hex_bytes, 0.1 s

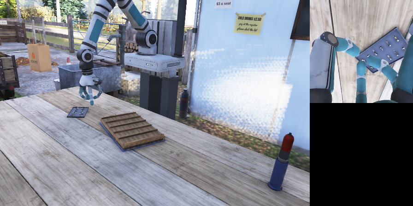R -348 447 1237, 9 100 3, -100 9 2, 20, tips 0 -18 133, 112 -37 129, 11 14 132, -11 15 132, -112 -36 130. Base. Camera 1293, 2 34 94, 100 -5 0

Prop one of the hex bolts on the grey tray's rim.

7528B583C8087EA74ADFA800800800800800800800800800800800800800800800800800800
